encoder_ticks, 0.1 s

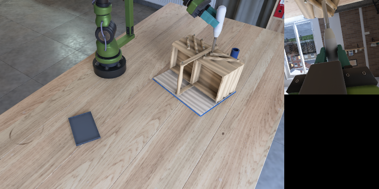R joints -31 -3 5 119 -93 38 -90, 442 176 1082, 90 -1 -43, 1 100 1, 33. Camera 708 -728 1533, -41 59 -69, 82 57 1
1700,2015,2109,3404,990,2478,1028,33

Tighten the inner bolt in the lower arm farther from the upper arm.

1704,2020,2106,3401,993,2472,1026,0
